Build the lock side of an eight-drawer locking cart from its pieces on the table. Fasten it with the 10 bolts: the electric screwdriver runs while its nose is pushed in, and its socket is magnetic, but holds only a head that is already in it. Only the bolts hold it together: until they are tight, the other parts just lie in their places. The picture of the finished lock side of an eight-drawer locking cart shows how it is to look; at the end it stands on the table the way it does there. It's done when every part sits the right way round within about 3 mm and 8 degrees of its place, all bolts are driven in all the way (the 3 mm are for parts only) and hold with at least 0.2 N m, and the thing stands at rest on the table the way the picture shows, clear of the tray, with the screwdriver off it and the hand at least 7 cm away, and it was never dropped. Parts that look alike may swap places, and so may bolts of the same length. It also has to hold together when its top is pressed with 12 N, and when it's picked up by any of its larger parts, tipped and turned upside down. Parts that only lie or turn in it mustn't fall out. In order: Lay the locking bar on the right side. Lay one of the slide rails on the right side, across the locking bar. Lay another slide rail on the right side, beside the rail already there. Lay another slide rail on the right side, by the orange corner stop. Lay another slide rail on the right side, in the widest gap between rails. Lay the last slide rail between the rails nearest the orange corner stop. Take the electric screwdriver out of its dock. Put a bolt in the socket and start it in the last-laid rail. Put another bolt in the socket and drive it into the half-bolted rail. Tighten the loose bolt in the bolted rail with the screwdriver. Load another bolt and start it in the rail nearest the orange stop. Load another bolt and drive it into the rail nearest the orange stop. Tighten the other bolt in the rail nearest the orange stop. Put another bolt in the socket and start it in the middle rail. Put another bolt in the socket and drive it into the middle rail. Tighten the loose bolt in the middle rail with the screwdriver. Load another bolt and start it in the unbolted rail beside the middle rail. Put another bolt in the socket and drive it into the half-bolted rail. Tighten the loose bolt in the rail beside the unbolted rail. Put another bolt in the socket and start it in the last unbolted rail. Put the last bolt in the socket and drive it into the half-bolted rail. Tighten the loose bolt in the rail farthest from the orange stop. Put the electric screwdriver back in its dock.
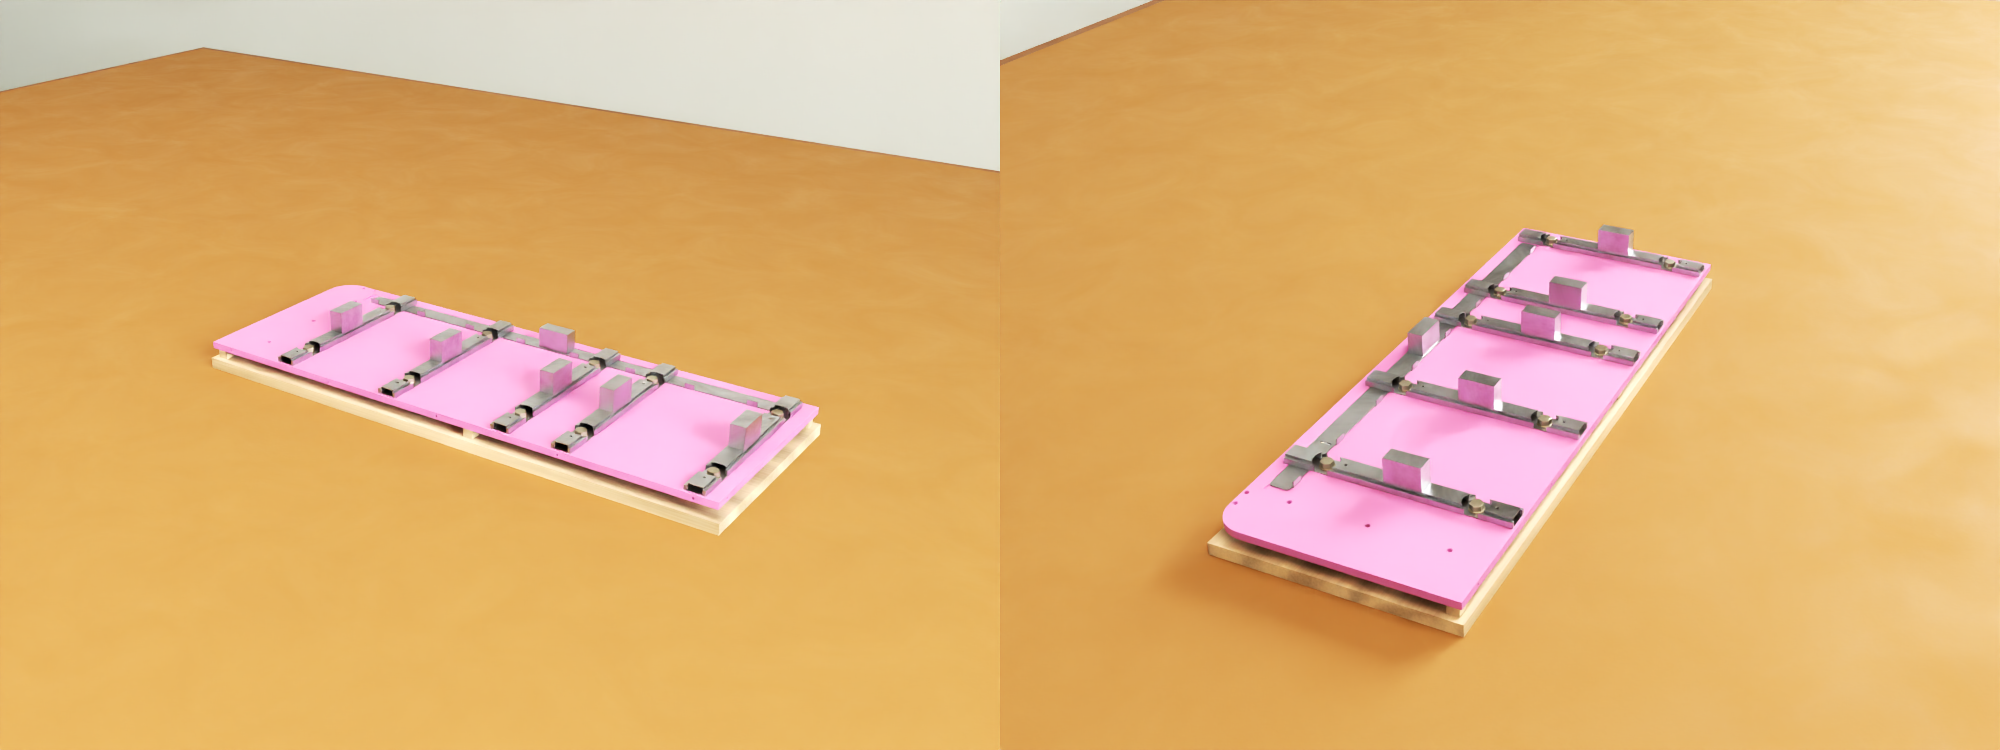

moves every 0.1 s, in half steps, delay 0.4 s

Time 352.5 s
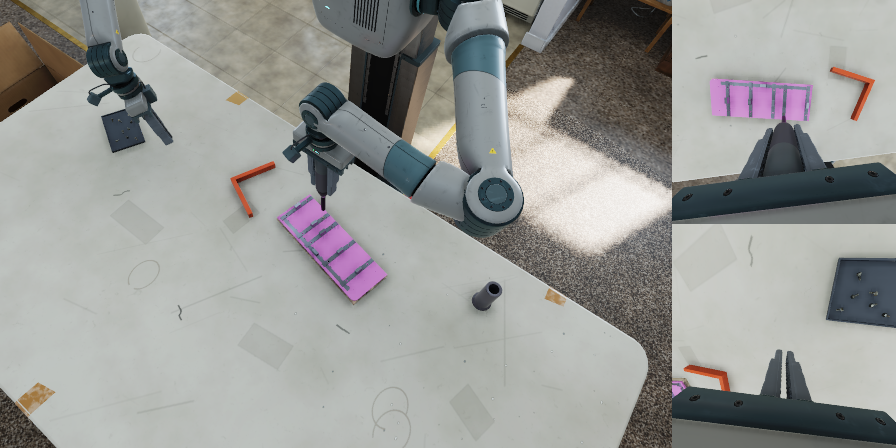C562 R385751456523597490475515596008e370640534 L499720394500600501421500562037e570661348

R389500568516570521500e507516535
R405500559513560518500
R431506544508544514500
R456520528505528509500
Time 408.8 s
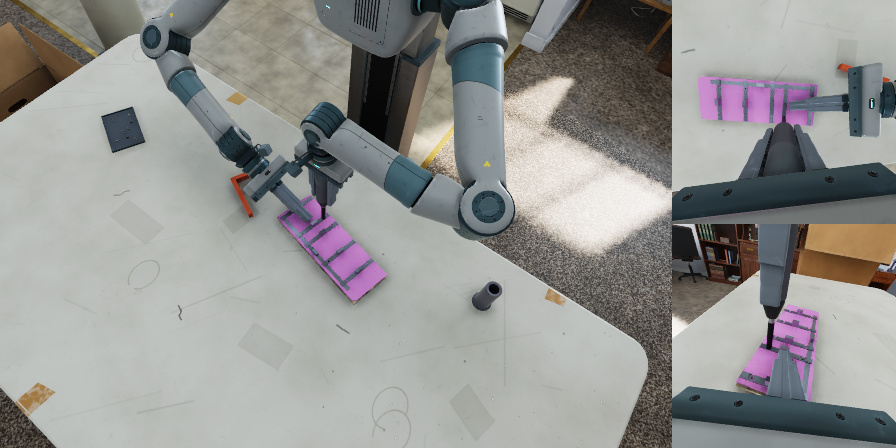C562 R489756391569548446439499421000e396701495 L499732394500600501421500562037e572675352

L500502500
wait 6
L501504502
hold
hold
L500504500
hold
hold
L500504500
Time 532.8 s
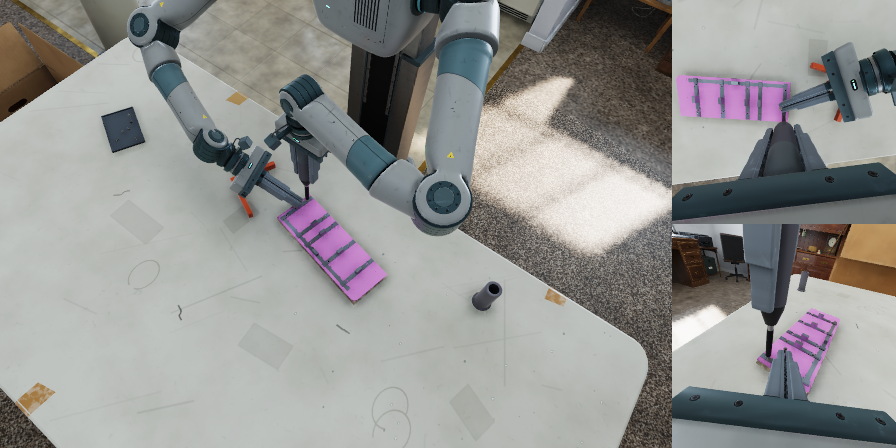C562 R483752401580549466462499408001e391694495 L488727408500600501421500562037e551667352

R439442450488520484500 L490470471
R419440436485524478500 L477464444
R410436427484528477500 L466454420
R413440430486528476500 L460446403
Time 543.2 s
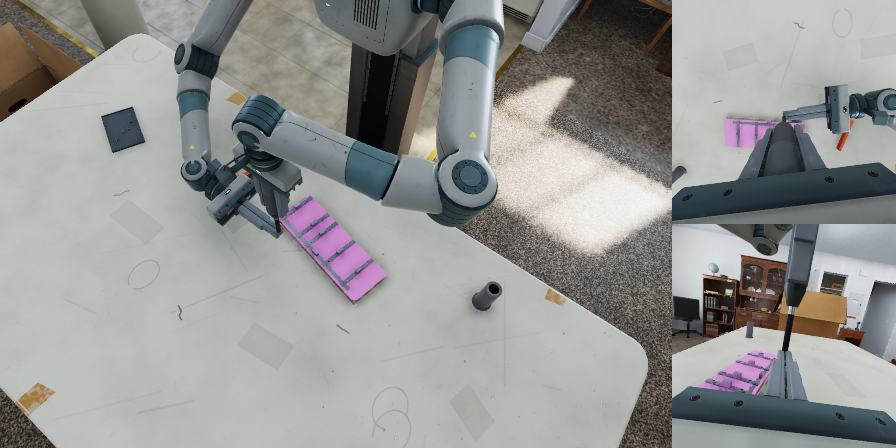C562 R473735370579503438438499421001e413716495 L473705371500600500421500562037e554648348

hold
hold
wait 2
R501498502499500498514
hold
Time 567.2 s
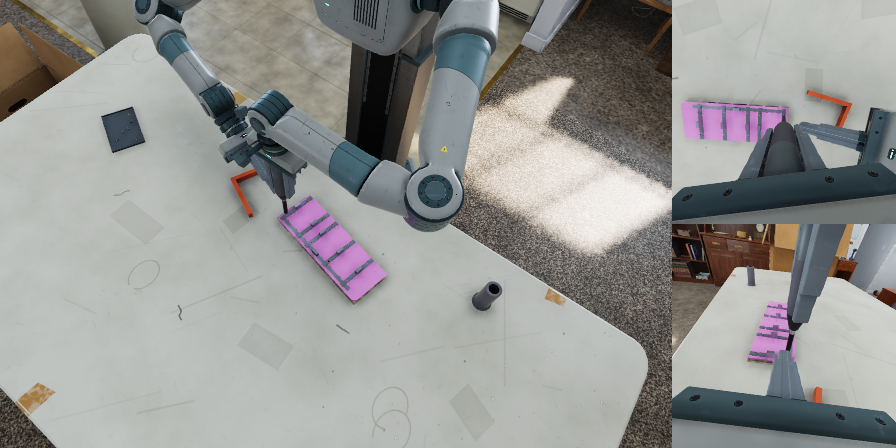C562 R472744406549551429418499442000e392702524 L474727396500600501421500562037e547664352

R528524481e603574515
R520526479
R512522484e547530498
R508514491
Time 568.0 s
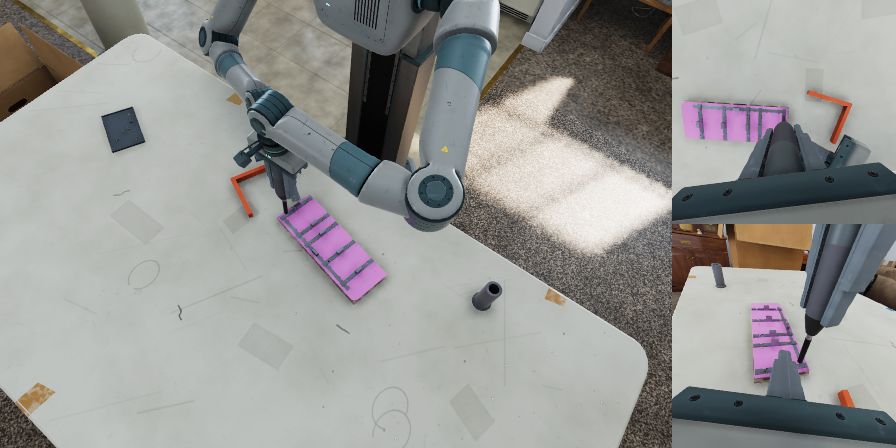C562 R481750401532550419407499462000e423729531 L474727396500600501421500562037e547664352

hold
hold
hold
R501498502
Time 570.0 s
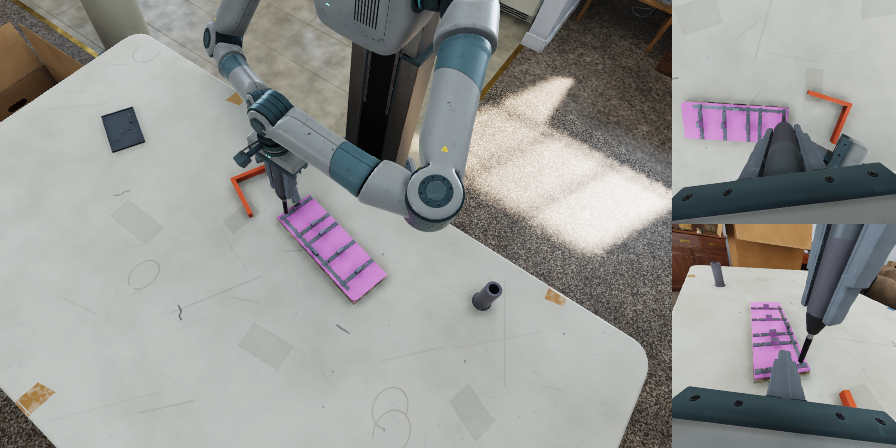C562 R482750401532550419407499462000e424730531 L474727396500600501421500562037e547664352

hold
hold
hold
hold
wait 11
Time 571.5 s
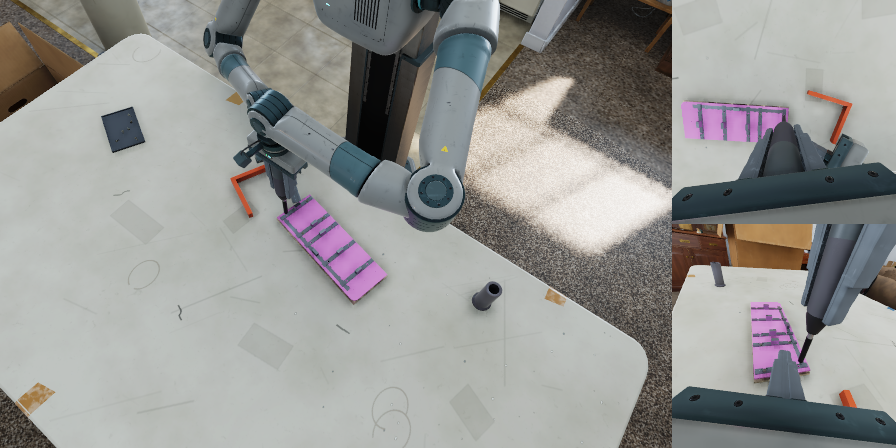C562 R482750401532550419407499462000e424730531 L474727396500600501421500562037e547664352

hold
hold
hold
hold
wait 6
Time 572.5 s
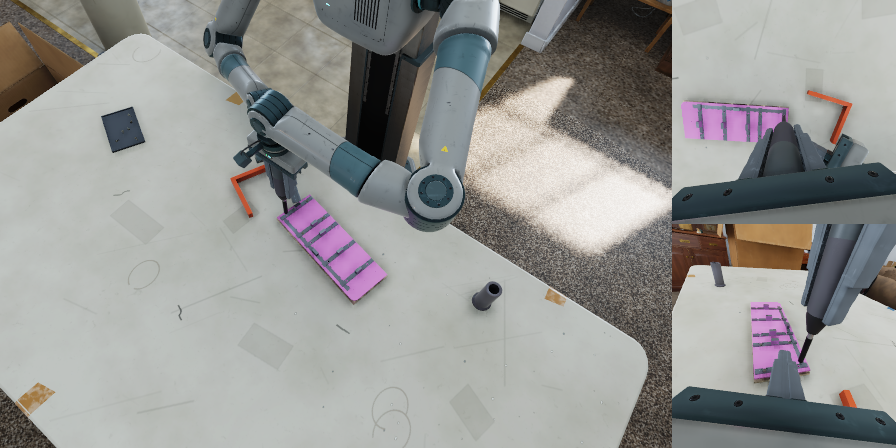C562 R482750401532550419407499462000e424730531 L474727396500600501421500562037e547664352

hold
hold
hold
hold
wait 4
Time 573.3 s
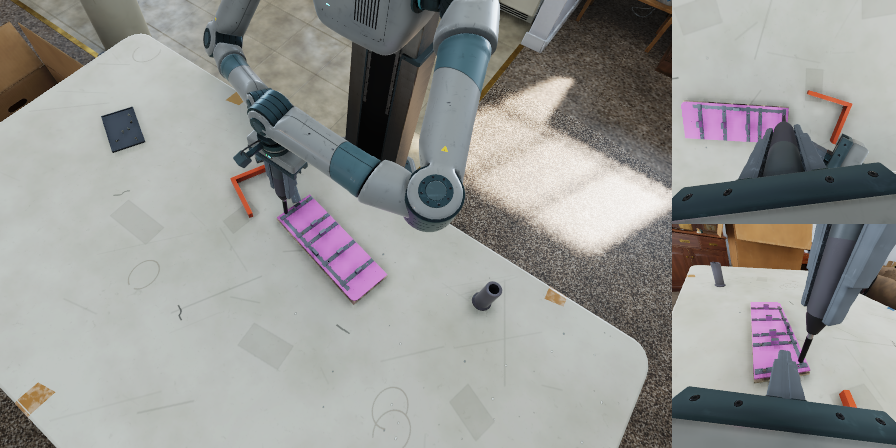C562 R482750401532550419407499462000e424730531 L474727396500600501421500562037e547664352

hold
hold
hold
hold
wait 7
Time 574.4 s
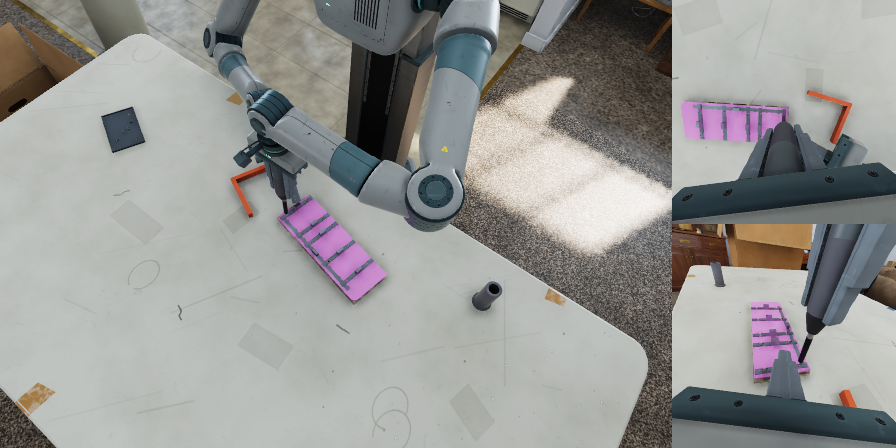C562 R482750401532550419407499462000e424730531 L474727396500600501421500562037e547664352

hold
hold
hold
hold
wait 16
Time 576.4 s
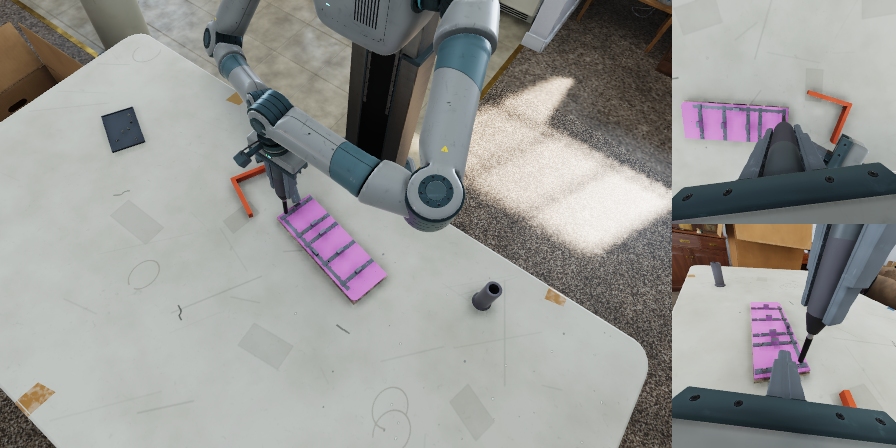C562 R482750401532550419407499462000e424730531 L474727396500600501421500562037e547664352

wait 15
R501502502 L501498502
R501506502 L501500502
R501510502 L501502502
R502510503 L501502502
R500510504 L502504503
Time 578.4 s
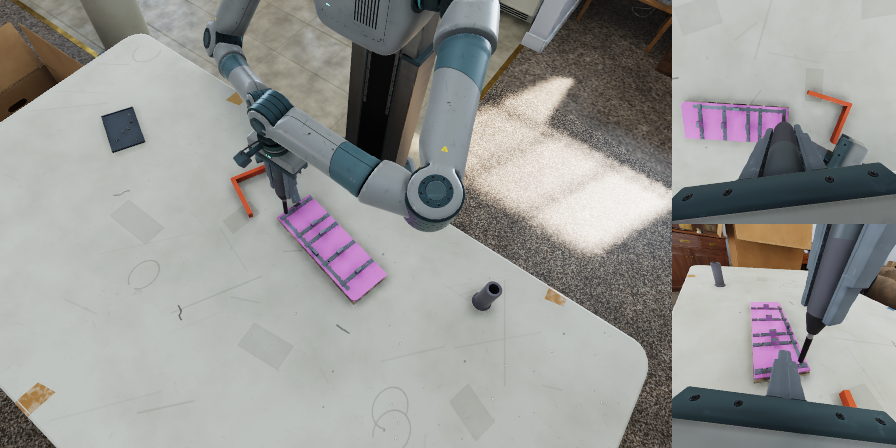C562 R482750401532550419407499462000e424730531 L474727396500600501421500562037e547664352

R500510504 L502504503
R499512503 L502504503
R501510502 L500502504
R500514504 L499502503
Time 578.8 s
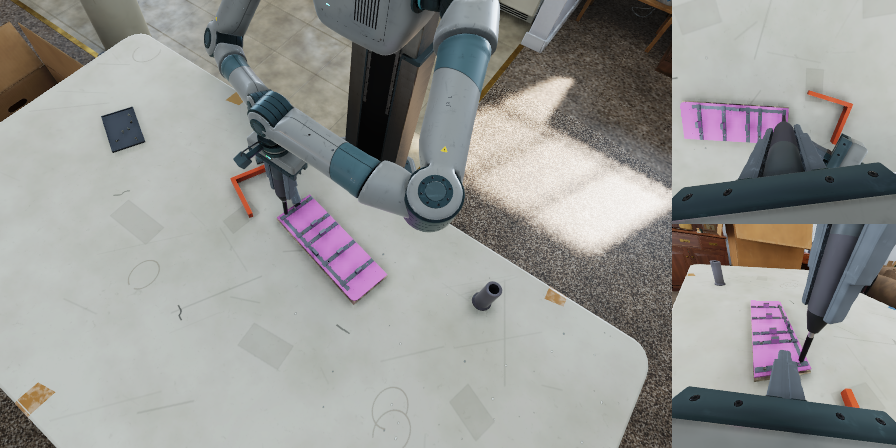C562 R482752401532550419407499462000e425730532 L474728396500600501421500562037e547665353

L501502502
L501502502
R499510503 L501502502
L501504502
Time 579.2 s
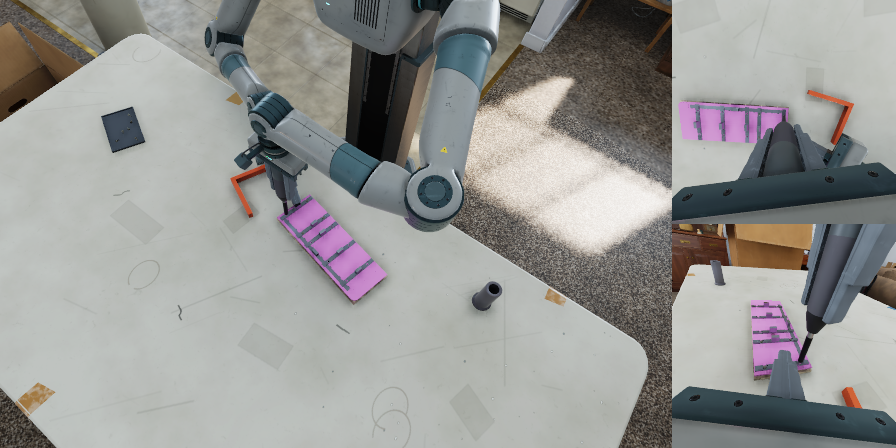C562 R482752401532548419407499462000e425730533 L474729396500600501421500562037e547665353

L500502500
R501508502
hold
hold
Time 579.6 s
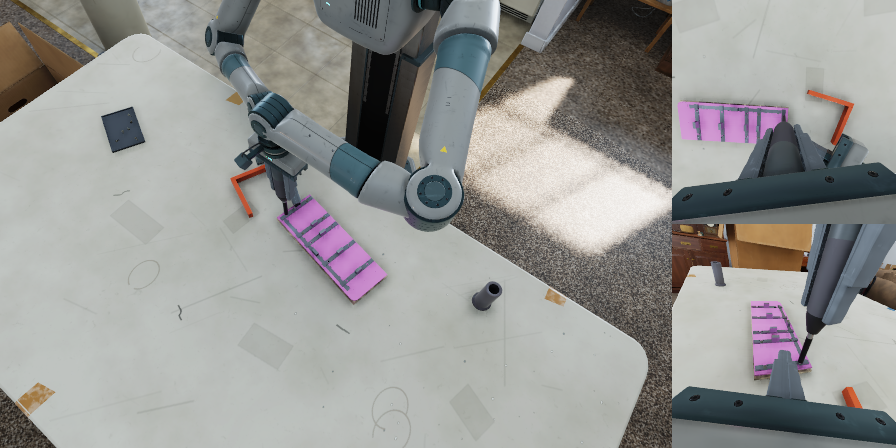C562 R481752402532548419407499462000e425730533 L474730396500600501421500562037e547666353

hold
hold
hold
hold
hold
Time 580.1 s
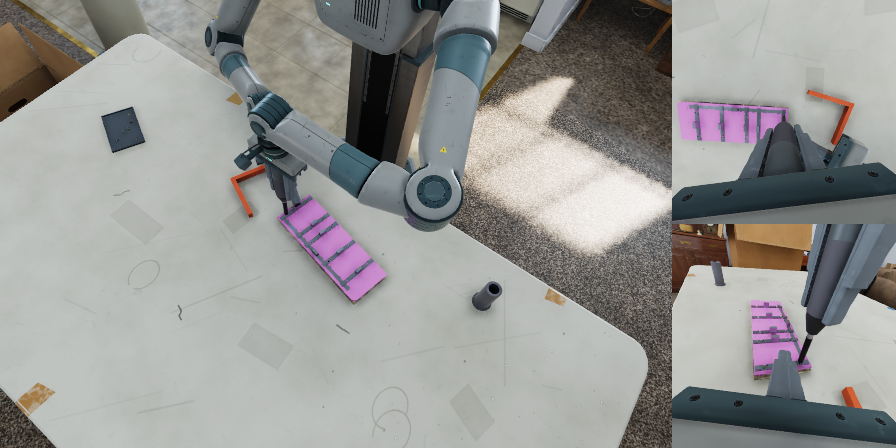C562 R481752402532548419407499463000e425730533 L474730396501600501421500562037e547666353

Re597544525 L501500502
hold
hold
hold
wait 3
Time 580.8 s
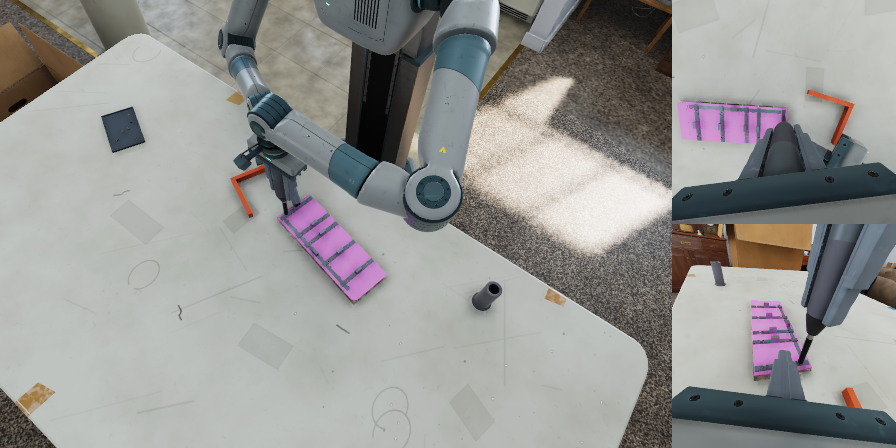C562 R482752401532549419407499462000e436735536 L474729396500600501421500562037e547666353

hold
hold
hold
hold
hold
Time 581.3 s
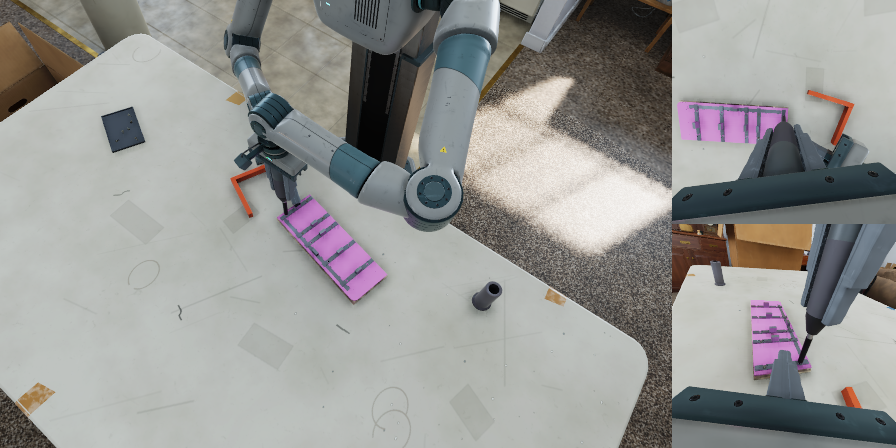C562 R481752402532549419407499463000e437735536 L474730396500600501421500562037e547666353

hold
hold
L502500499
hold
L502498499
hold
hold
L502500499
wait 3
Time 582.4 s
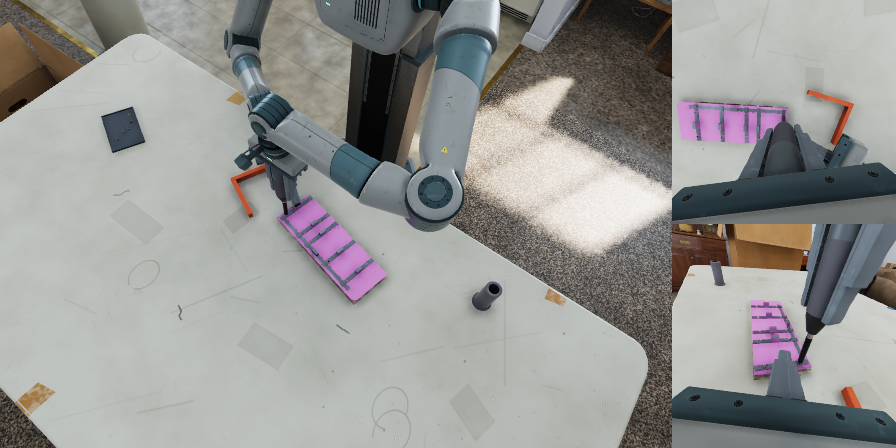C562 R481752402532549419407499463000e437735536 L474729396500600501421499562037e547666353

hold
hold
hold
hold
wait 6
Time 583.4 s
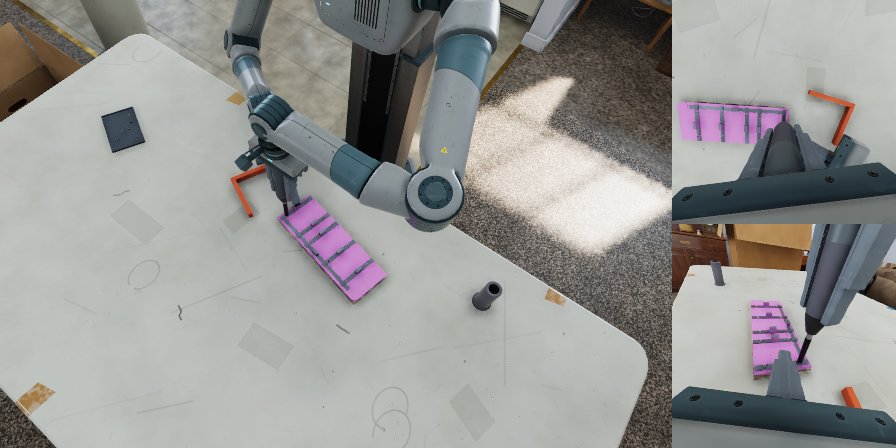C562 R481752401532549419407499463000e437735536 L474730396500600501421500562037e547666353

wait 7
L501496502
hold
hold
hold
hold
hold
L501498502
L499502503
L500506504
L500508504
L500510504
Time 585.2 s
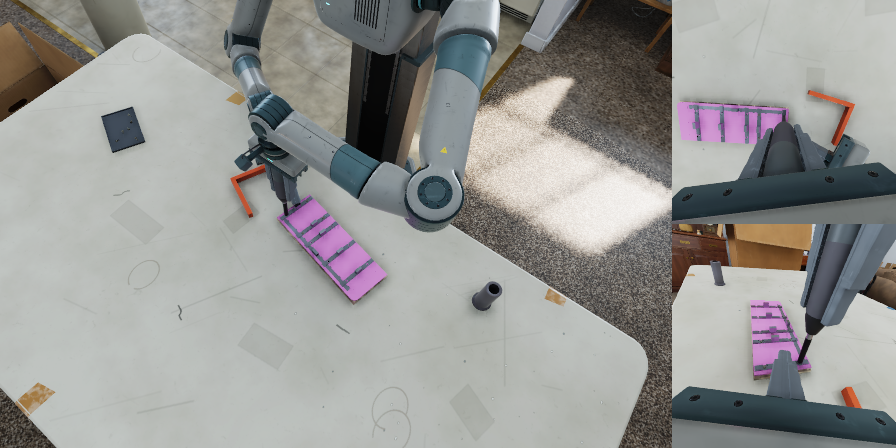C562 R481752401532549419407499463000e437735537 L474730396500600501421500562037e547666353

L502508503
L501504502
hold
hold
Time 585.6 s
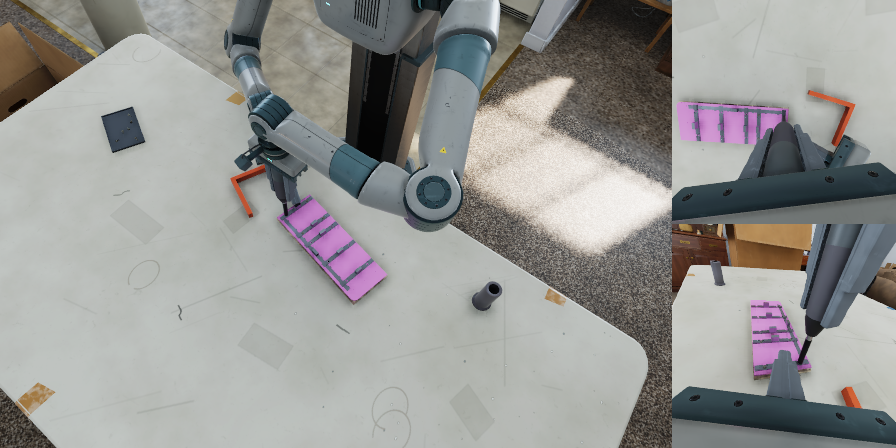C562 R481752402532549419407499463000e437735537 L474731396500600500421500562037e547666353

hold
hold
L502504503
hold
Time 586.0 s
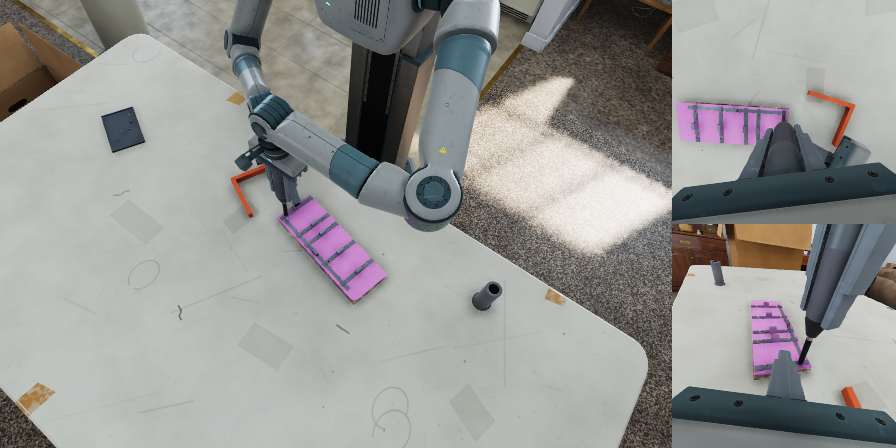C562 R481752402532549419407499463000e437735536 L474731396500600500421500562037e547666353

hold
hold
hold
hold
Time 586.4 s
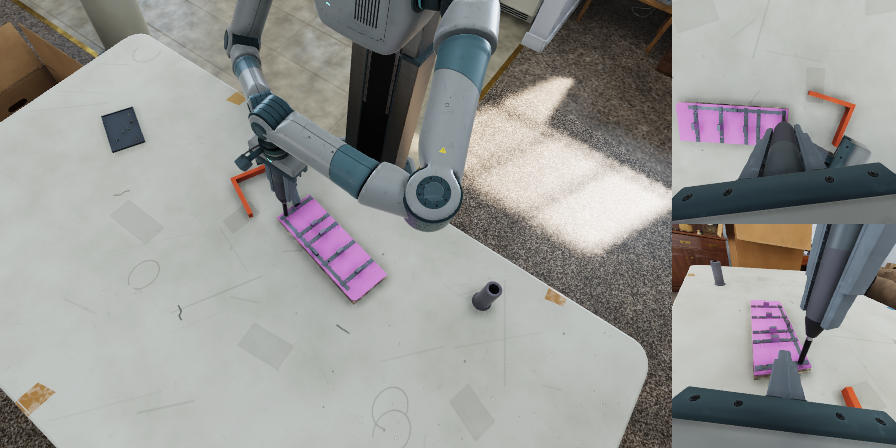C562 R481752402532548419407499463000e437735537 L474731396500600500421500562037e547666353

hold
hold
hold
hold
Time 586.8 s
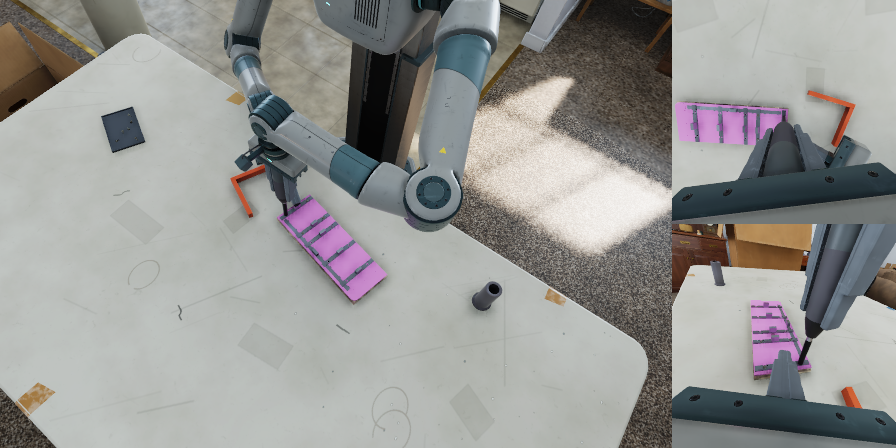C562 R481752402532548419407499463000e437735537 L474731396500600500421500562037e547667353

hold
hold
hold
L503504501
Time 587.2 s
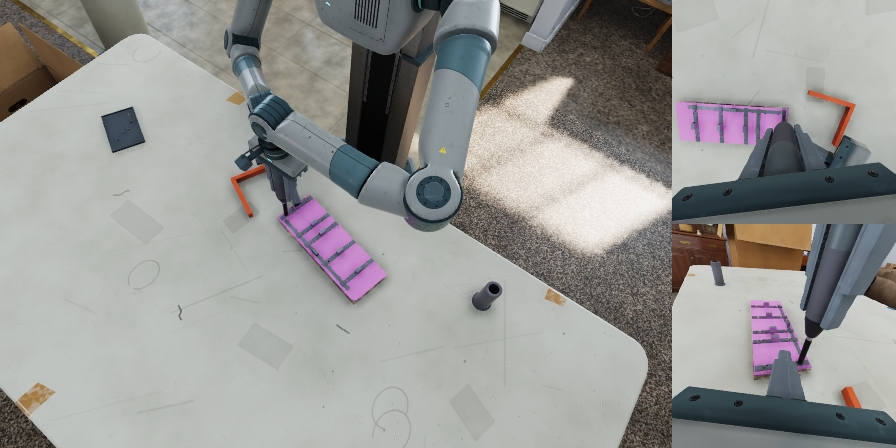C562 R481752402532549419407499463000e437735537 L474731396500600500421500562037e547666353

hold
hold
L501504502
hold
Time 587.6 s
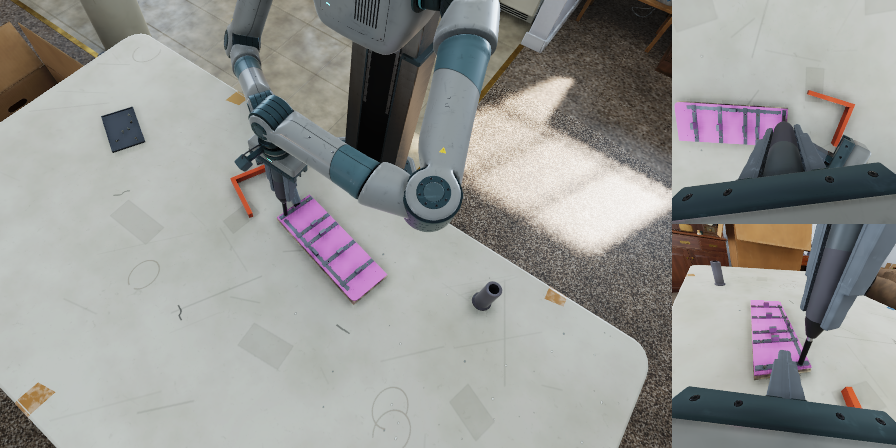C562 R481752402532549419407499463000e437735537 L474731397500600501421500562037e547667353

hold
hold
hold
hold
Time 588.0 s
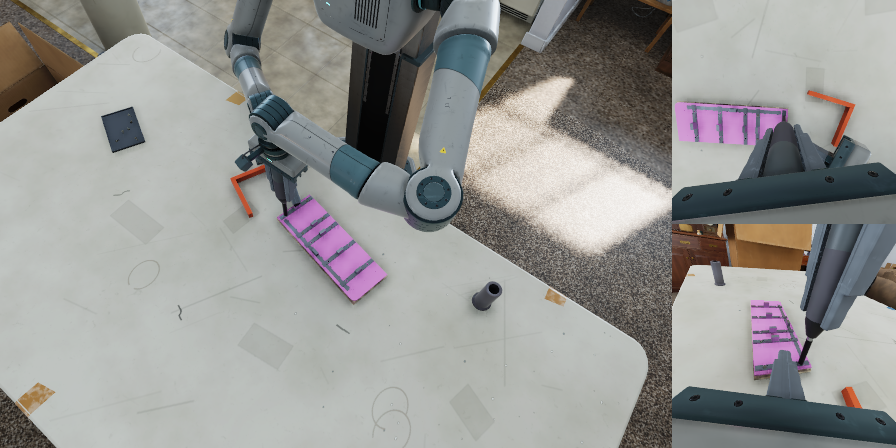C562 R481752402532549419407499463000e437735536 L474731397500600501421500562037e547667353

hold
hold
L501502502
hold
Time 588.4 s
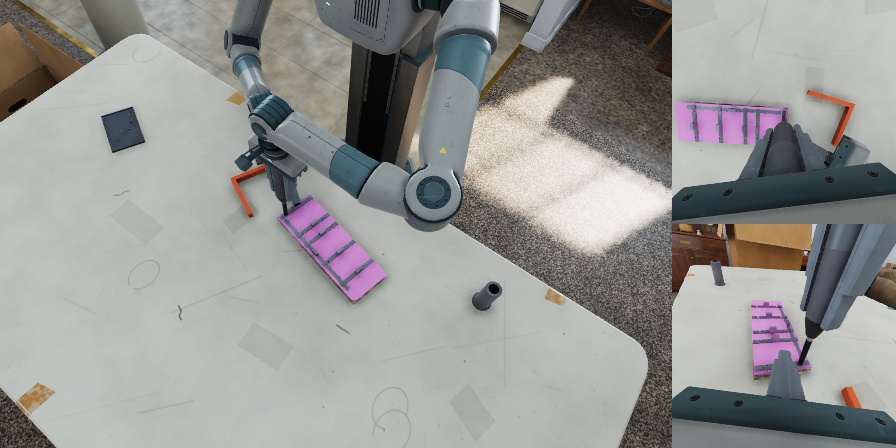C562 R481752402532549419407499463000e437735536 L474731397500600501421500562037e547667353

L503502501
L503504501
hold
hold
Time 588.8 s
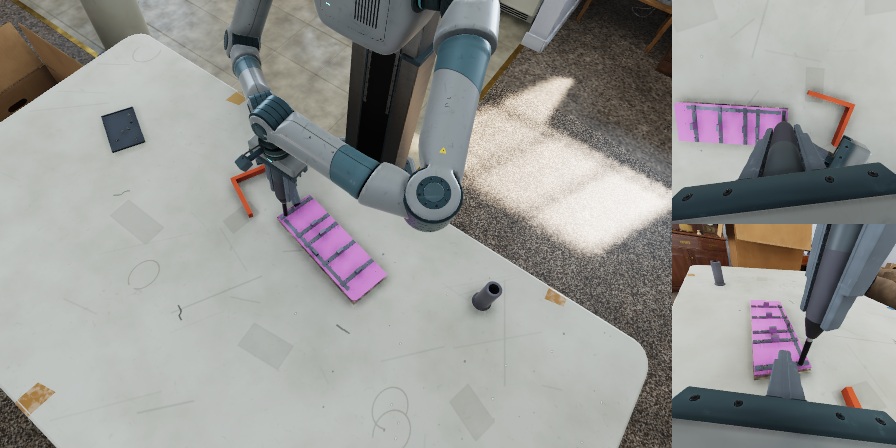C562 R481752402532549419407499463000e437735536 L474731397500600501421499562037e547667353

L502504503
hold
hold
hold
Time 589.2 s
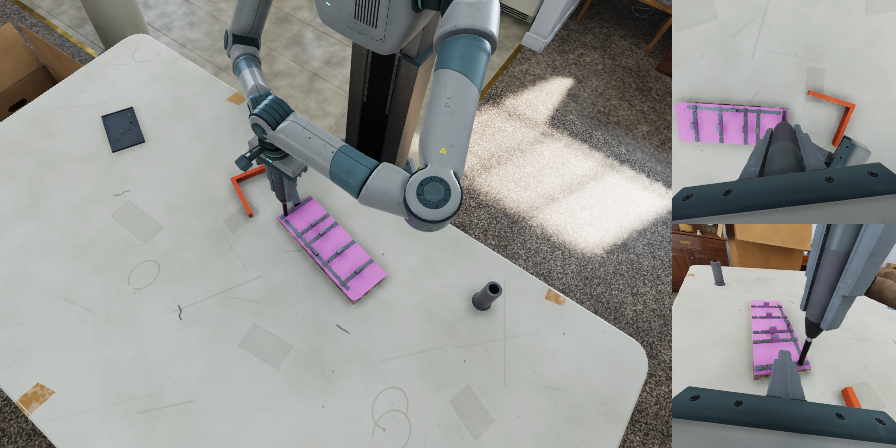C562 R481752402532548419407499463000e437735537 L474731396500600501421500562037e547667353

hold
hold
hold
hold
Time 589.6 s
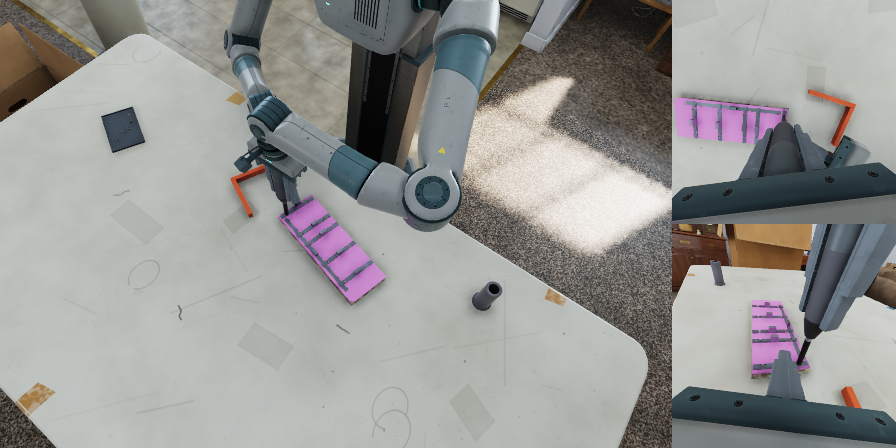C562 R481752402532549419407499463000e437735536 L474731397501600501421500561037e547666353

hold
hold
hold
hold
hold
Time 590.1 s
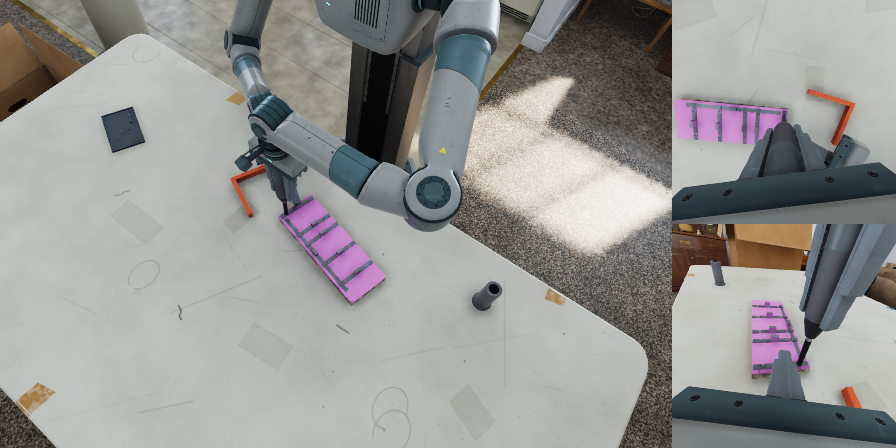C562 R481752402532549419407499463000e437735536 L474731397501600501421500562037e547667353

hold
hold
hold
L501506497
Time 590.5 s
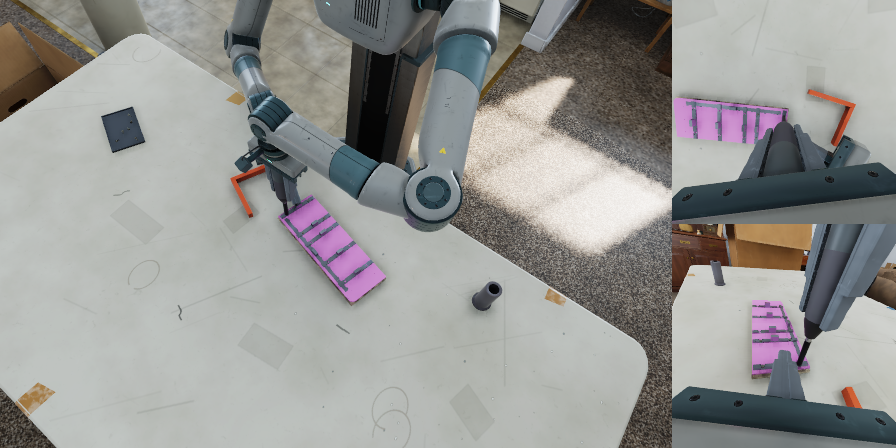C562 R481752402532549419407499463000e437735536 L474731397501600502421500561037e547667353

L502504499
hold
hold
hold
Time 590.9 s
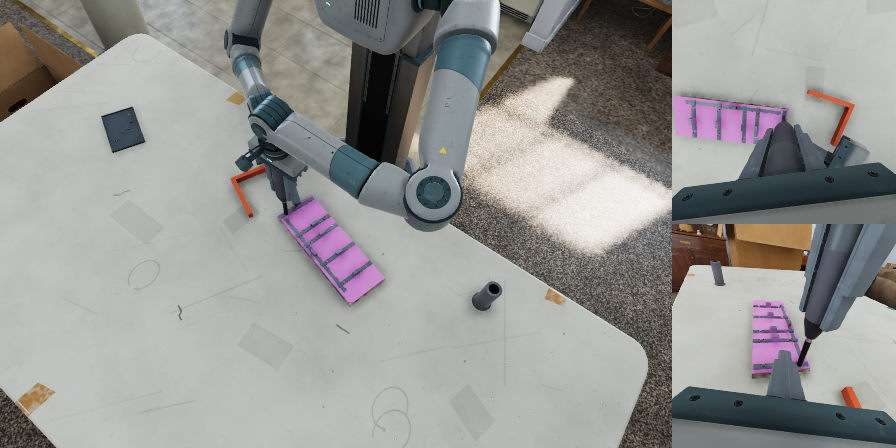C562 R481752402532549419407499463000e437735536 L474731397500600502421499561037e547667353

hold
hold
hold
L500504500
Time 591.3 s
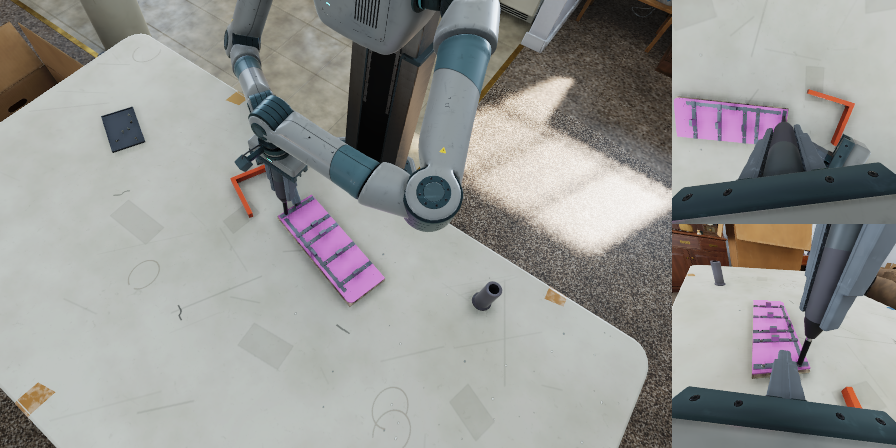C562 R481752402532549419407499463000e437735536 L474731397500600502421499562037e547667353

hold
hold
hold
hold
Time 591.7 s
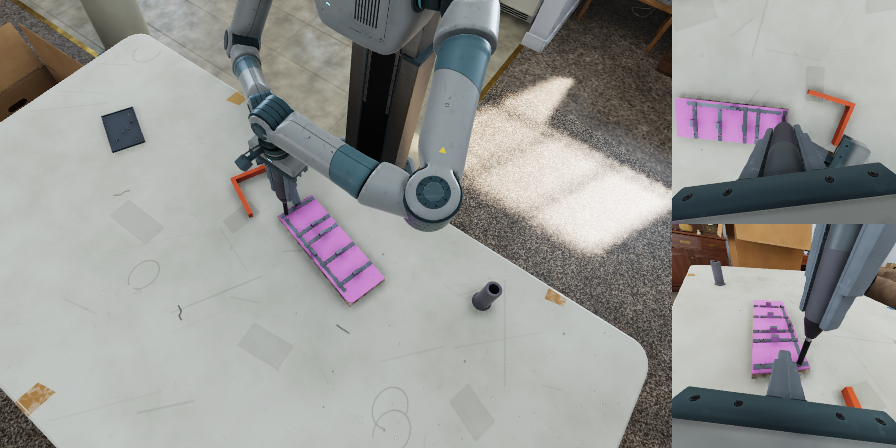C562 R481752402532549419407499463000e437735536 L474731397501600501421500562037e547667353

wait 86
R501510502
R500512500 L502502499
L502500499
L502496499
L501494502
L501492502
L501492502
hold
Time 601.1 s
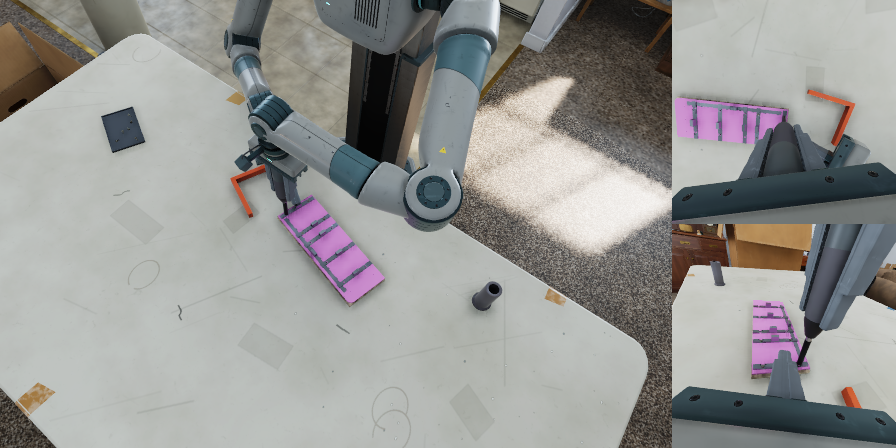C562 R481752401532548419407499463000e437735536 L474731397500600501421500562037e547666353

hold
hold
hold
hold
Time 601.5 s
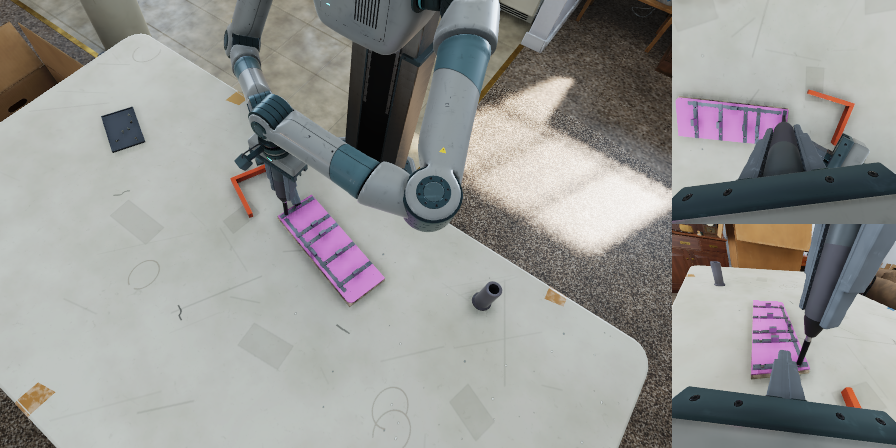C562 R481752401532548419407499463000e437735536 L474730397500600501421500562037e547666353

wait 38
L501494502
hold
L501490502
L501490502
L500488500
hold
hold
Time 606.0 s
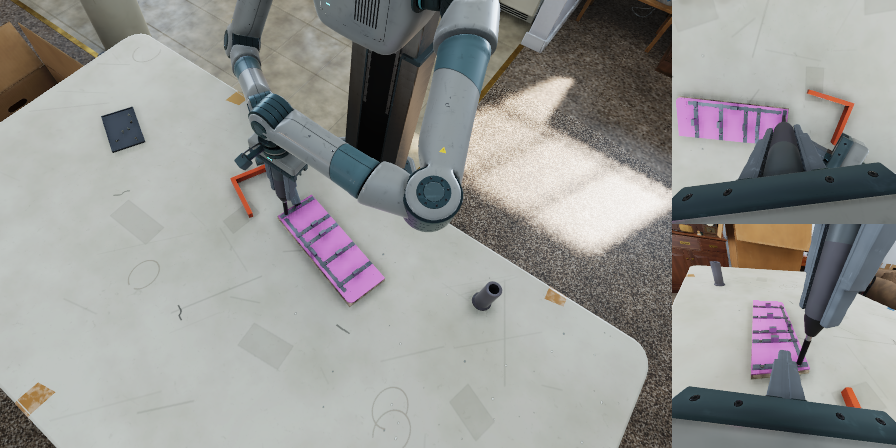C562 R481752401532548418407499463000e437735536 L474730397500600501421500562037e547666353

hold
hold
hold
hold
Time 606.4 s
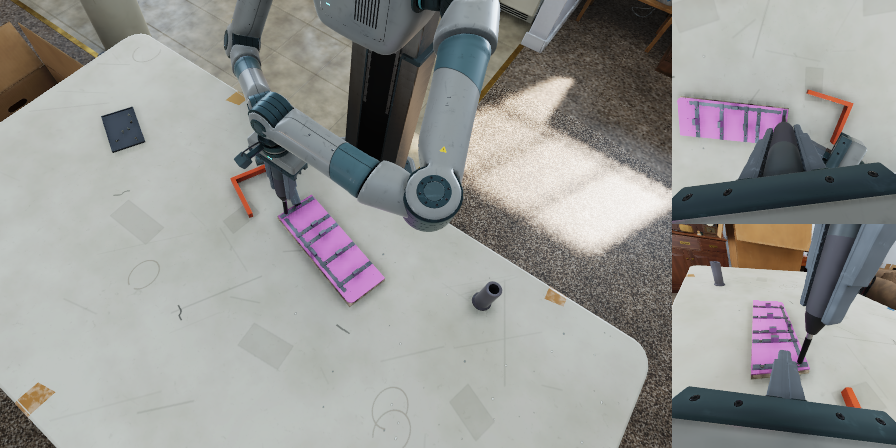C562 R481752401532548418407499463000e437735536 L474729397500600501421500562037e547665353

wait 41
L501492502
L501484502
L501472502
L503456501
R502508503 L509444495
R502500503 L522440485
R501486502 L542446469
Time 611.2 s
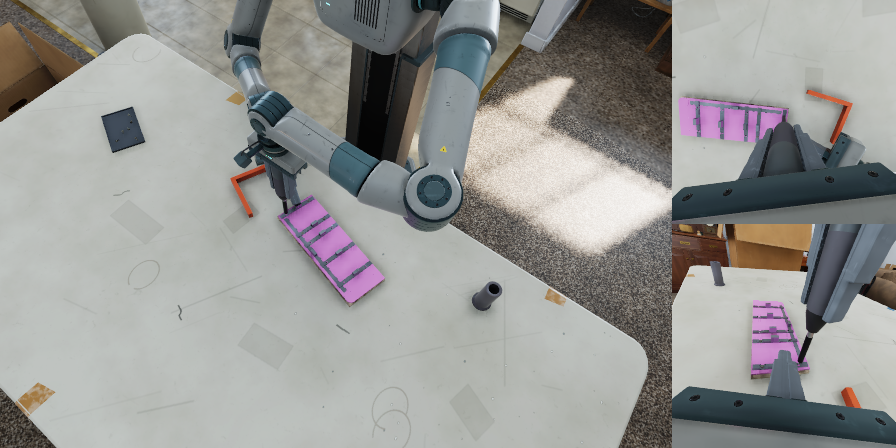C562 R481752401532548418407499463000e437735536 L474727397500600501421500562037e546664353

R500468500 L566456450
R502456499 L585462435
R502458499 L599468424
R503472501 L606470420
